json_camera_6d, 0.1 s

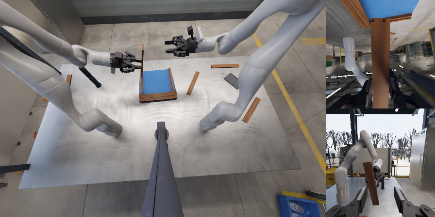R 32 -339 593, -100 6 -2, -6 -93 36, 56. L -147 -265 643, 98 5 20, -1 -97 26, 34. Camera 800, 0 -36 -93
{"right": {"position": [0.032, -0.339, 0.593], "rotation": [-0.003, -0.360, -0.933, -0.061, -0.931, 0.360], "gripper": 0.056}, "left": {"position": [-0.147, -0.265, 0.643], "rotation": [-0.209, 0.252, 0.945, -0.006, -0.966, 0.257], "gripper": 0.034}}

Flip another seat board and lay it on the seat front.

{"right": {"position": [0.032, -0.339, 0.593], "rotation": [-0.002, -0.360, -0.933, -0.061, -0.931, 0.360], "gripper": 0.056}, "left": {"position": [-0.101, -0.293, 0.634], "rotation": [-0.095, 0.312, 0.945, -0.043, -0.950, 0.309], "gripper": 0.023}}
